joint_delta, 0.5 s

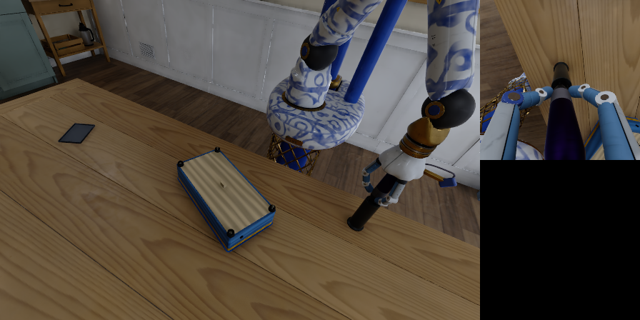R joints -48 28 1 117 -1 35 91, 330 300 144, -1 -1 -100, 74 -67 0, 24, tips 0 -20 144, 19 12 145, -15 8 143. Torso joints 562. Base. Camera 854 129 577, -67 -30 -68, -48 87 9

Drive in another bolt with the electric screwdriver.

R500399500461503641498485t500516492i474483483m519490488 B500500500
